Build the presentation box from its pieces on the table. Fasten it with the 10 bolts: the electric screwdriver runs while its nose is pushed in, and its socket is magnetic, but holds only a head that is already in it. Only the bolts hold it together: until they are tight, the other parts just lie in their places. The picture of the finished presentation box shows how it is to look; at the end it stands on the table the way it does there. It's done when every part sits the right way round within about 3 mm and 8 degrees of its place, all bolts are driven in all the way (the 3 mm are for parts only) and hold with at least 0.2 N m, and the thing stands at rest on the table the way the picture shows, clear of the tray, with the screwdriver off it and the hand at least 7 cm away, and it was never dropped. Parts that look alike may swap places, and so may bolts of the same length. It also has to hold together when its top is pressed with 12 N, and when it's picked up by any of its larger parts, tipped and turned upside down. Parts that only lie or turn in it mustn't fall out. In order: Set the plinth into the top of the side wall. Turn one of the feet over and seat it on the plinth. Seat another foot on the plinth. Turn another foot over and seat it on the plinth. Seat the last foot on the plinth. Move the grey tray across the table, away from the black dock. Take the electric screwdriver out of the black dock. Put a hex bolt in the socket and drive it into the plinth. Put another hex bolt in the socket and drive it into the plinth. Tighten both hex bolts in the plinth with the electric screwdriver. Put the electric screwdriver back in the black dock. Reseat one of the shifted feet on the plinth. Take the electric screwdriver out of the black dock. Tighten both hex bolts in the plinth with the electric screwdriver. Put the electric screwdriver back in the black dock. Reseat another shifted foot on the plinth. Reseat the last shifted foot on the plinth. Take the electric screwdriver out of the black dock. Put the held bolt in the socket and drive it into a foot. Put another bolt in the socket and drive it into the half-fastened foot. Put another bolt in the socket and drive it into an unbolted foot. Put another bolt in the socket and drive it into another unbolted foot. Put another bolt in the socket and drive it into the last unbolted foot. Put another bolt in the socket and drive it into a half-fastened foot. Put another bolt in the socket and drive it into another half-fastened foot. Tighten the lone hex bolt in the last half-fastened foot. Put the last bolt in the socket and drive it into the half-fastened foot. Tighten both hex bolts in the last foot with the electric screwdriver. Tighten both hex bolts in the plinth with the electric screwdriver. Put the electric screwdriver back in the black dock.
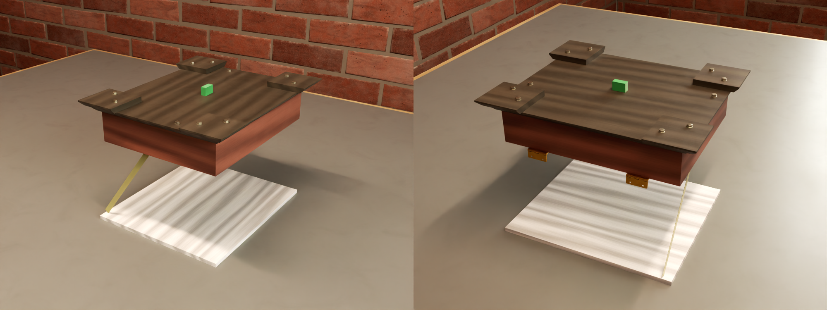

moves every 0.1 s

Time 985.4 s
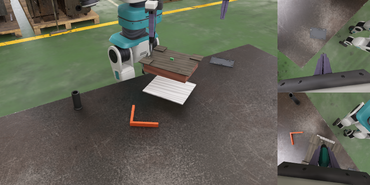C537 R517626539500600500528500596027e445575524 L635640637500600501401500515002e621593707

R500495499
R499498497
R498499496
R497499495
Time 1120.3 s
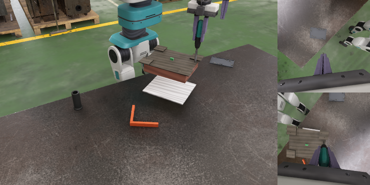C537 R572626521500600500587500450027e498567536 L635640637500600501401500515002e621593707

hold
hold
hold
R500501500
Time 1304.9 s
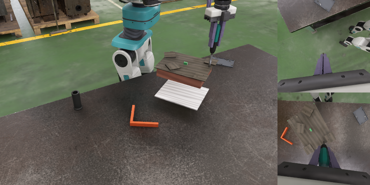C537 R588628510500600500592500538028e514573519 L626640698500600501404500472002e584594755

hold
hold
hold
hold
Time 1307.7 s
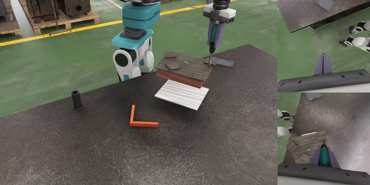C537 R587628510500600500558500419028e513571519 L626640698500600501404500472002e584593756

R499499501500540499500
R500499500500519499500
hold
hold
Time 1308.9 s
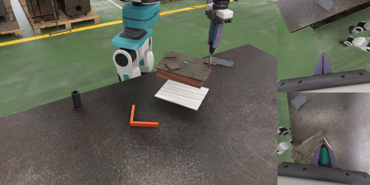C537 R586628510500600501535501406028e513571519 L626640698500600501404500472002e584593756

hold
hold
hold
hold
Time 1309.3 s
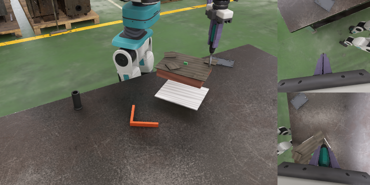C537 R586628510500600501535501406028e513571519 L626640698500600501404500472002e584593756

hold
hold
hold
hold
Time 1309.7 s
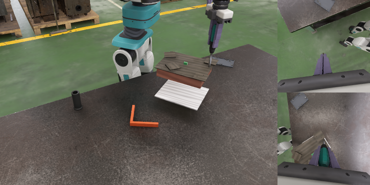C537 R586628510500600501535501406028e513571519 L626640698500600501404500472002e584593756

hold
hold
hold
hold
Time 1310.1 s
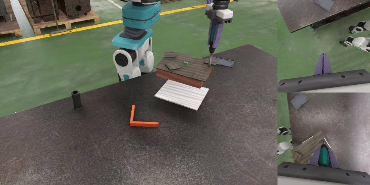C537 R586628510500600501535501406028e513571519 L626640698500600501404500472002e584593756

hold
hold
hold
hold
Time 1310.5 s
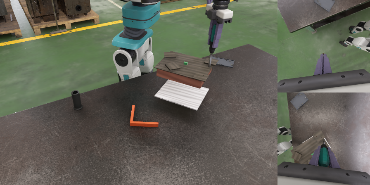C537 R586628510500600501535501406028e513571519 L626640698500600501404500472002e584593756

hold
hold
hold
hold
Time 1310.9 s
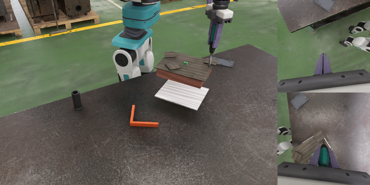C537 R586628510500600501535501406028e513571519 L626640698500600501404500472002e584593756

hold
hold
hold
hold
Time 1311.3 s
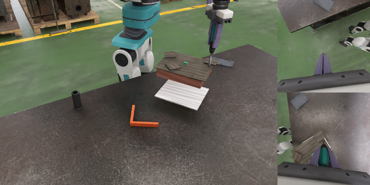C537 R586628510500600501535501406028e513571519 L626640698500600501404500472002e584593756

hold
hold
hold
hold
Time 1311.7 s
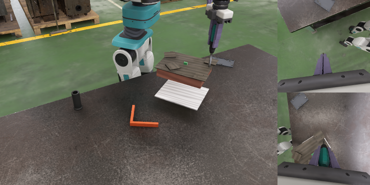C537 R586628510500600501535501406028e513571519 L626640698500600501404500472002e584593756

hold
hold
hold
hold
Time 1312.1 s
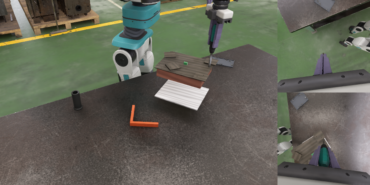C537 R586628510500600501535501406028e513571519 L626640698500600501404500472002e584593756

hold
hold
hold
hold
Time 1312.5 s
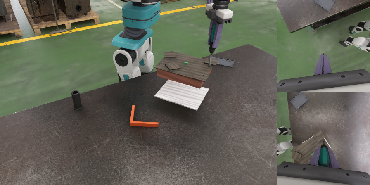C537 R586628510500600501535501406028e513571519 L626640698500600501404500472002e584593756

hold
hold
hold
hold
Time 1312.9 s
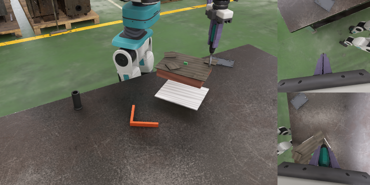C537 R586628510500600501535501406028e513571519 L626640698500600501404500472002e584593756

hold
hold
hold
hold
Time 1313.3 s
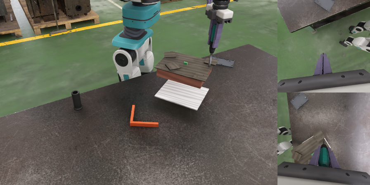C537 R586628510500600501535501406028e513571519 L626640698500600501404500472002e584593756

R500499500500507500500
R500499501500518500500
R500499501499525499500
R500499501499527499500
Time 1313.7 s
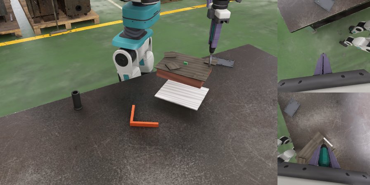C537 R586628510500600500507500400028e512571519 L626640698500600501404500472002e584593756

R501499500500521500500
R501499500500510500500
hold
hold
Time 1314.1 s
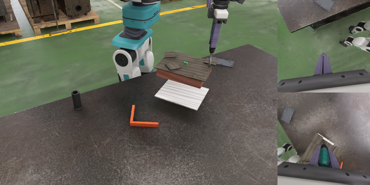C537 R586628510500600500493500400028e513571519 L626640698500600501404500472002e584593756

hold
hold
hold
hold
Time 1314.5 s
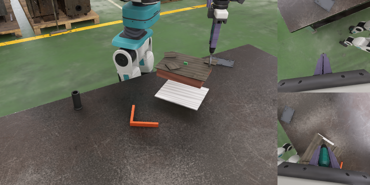C537 R586628510500600500493500400028e513571519 L626640698500600501404500472002e584593756

hold
hold
hold
hold
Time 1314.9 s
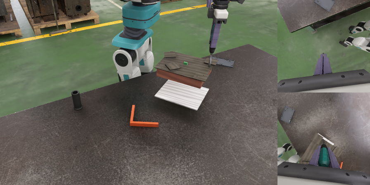C537 R586628510500600500493500400028e513571519 L626640698500600501404500472002e584593756

hold
hold
R500500500
hold
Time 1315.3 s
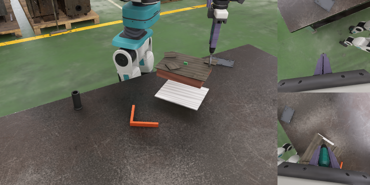C537 R586628510500600500493500400028e513571519 L626640698500600501404500472002e584593756

R500501501
R500502501
hold
R500502500
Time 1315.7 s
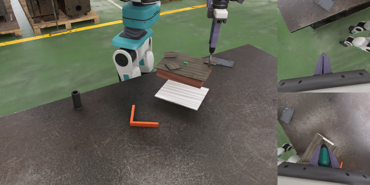C537 R586628511500600500493500400028e512571519 L626640698500600501404500472002e584593756

hold
hold
hold
hold
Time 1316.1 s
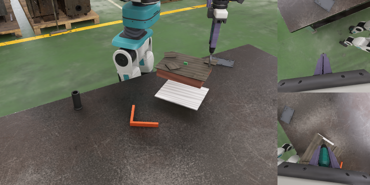C537 R586628511500600500493500400028e512571519 L626640698500600501404500472002e584593756

hold
hold
R500503500
hold
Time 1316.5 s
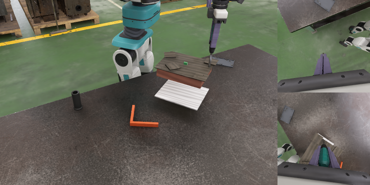C537 R586628511500600500493500400028e512571519 L626640698500600501404500472002e584593756

hold
hold
hold
hold
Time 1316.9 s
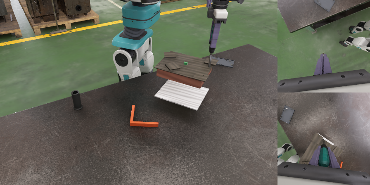C537 R586628511500600500493500400028e512571519 L626640698500600501404500472002e584593756

hold
hold
hold
R500503501500514500500
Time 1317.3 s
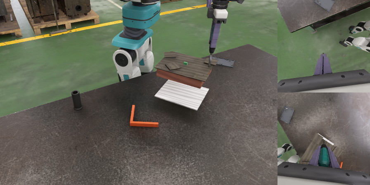C537 R586628511500600500490500400028e512571518 L626640698500600501404500472002e584593756

R499503501500534500500e498497501
R500503501501544500500
R500503500501545500500
R501503500500542500500
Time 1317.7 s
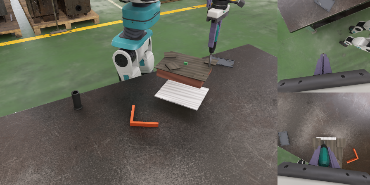C537 R586628511500600500433500426028e512570519 L626640698500600501404500472002e584594755

R501503501500540500500
R501503500500536500500
R501503500500532500500
R500502500500527500500
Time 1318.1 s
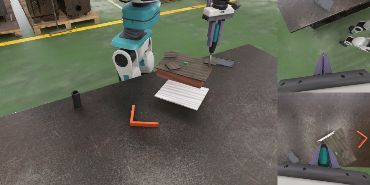C537 R587628512501600500405501468028e512570519 L626640698500600501404500472002e584594755

R500502499500521500500
R500502499500515501500
R501502499500510501500
R500502499500506500500
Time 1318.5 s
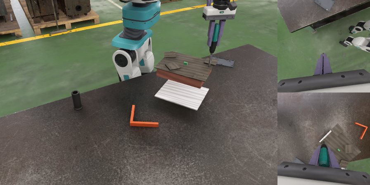C537 R587628512500600501401500488028e513569519 L626640698500600501404500472002e584594755

hold
hold
hold
hold
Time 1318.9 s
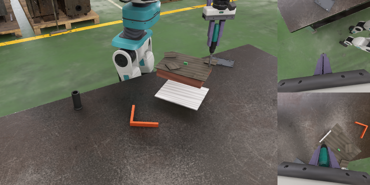C537 R587628512501600501401501489028e512569519 L626640698500600501404500472002e584594755

R500502500
R500500500
R500499500
hold
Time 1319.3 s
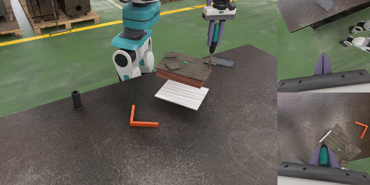C537 R587628512501600501401501489028e513569519 L626640698500600501404500472002e584594755

hold
hold
R499499500499500501500
hold
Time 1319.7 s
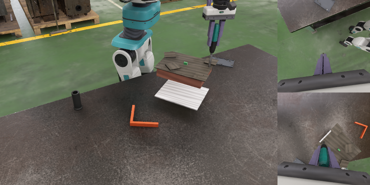C537 R587628512501600500401501489028e513569519 L626640698500600501404500472002e584594755

hold
hold
hold
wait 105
R500500500
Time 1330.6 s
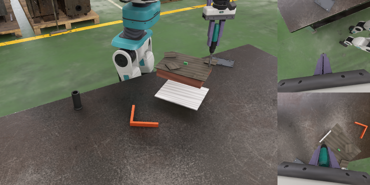C537 R587628512501600500401501489028e512569519 L626640698500600501404500472002e584594755

R500501500
R500502500
hold
R499503500
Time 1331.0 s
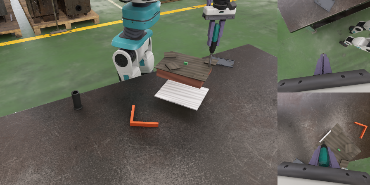C537 R587628512500600500401500489028e513569519 L626640698500600501404500472002e584594755

hold
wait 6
R500503500
R499503500500490501500
R499503500500473500500e499499500
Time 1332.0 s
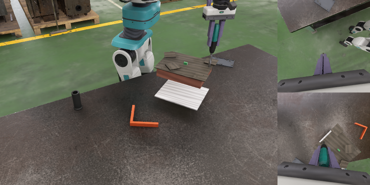C537 R587628512500600500401500483028e513569519 L626640698500600501404500472002e584594755

R498503499500461500500
R498502499500458500500
R499502499500457501500
R499502499500457501500
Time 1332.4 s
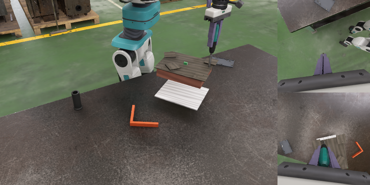C537 R586628511500600500429500430028e512570519 L626640698500600501404500472002e584594755

R499503499500457500500
R499503499500457500500
R500502499500457500500
R500502498501457500500e500500500
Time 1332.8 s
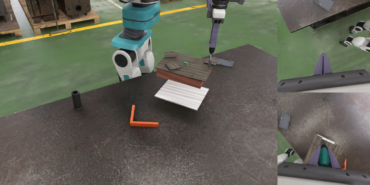C537 R586628511500600499486499401028e512571519 L626640698500600501404500472002e584594755

R501503498501457500500
R501503499500457500500
R501503499500457500500
R501503499500457500500
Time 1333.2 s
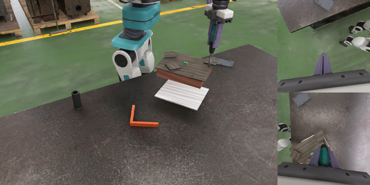C537 R586628510500600499549500413028e512571519 L626640698500600501404500472002e584594755

R501503500500457500500
R502503500501457500500
R502503500501457500500
R502502500501457500500e502499500
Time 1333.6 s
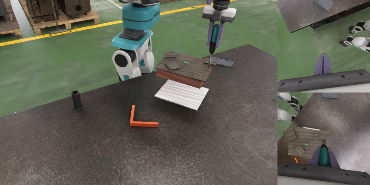C537 R587628509500600499592500460028e513572519 L626640698500600501404500472002e584594755

R502502500501457500500
R503502501501457500500
R503502501500457500500
R502502501500457500500
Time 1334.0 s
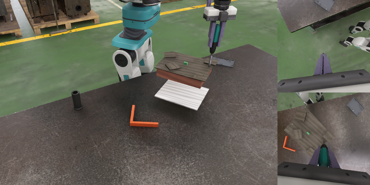C537 R588628510500600499597500523028e514572519 L626640698500600501404500472002e584594755

R502502501501457500500
R502502502501457500500
R501502502500457500500
R501503503500457500500
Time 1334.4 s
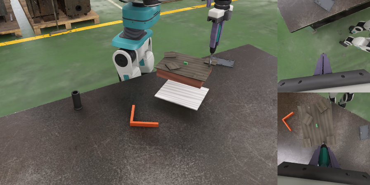C537 R589628510500600499563501577028e515573519 L626640698500600501404500472002e584594755

R501502502501467500500
R501500501501484500500
R501499501501495500500
hold
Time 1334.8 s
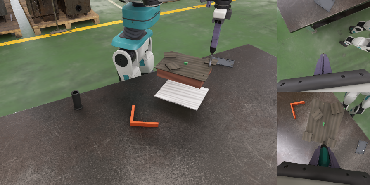C537 R589628510500600499537501593028e515573519 L626640698500600501404500472002e584594755

hold
hold
hold
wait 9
R500499501501510500500
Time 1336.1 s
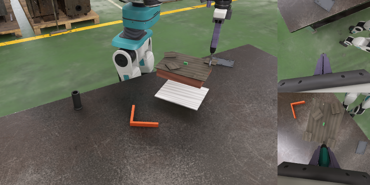C537 R589628511500600499537501593028e515573520 L626640698500600501404500472002e584594755

R499499500501532499500e498496500
R499499499501548499500
R499499499501552499500
R499499500501553500500
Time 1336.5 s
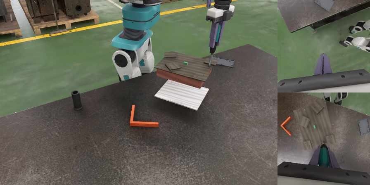C537 R588628510500600499584501554028e515572520 L626640698500600501404500472002e584594755

R498499500501553499500
R498499500501553499500
R498499501501553499500
R499499501501553500500e498496499
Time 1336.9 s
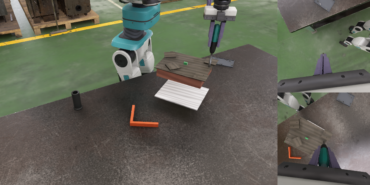C537 R587628509500600499597500475028e514572519 L626640698500600501404500472002e584594755

R499499502501554500500
R499499502500554499500
R499499502500553499500
R499499502501553499500
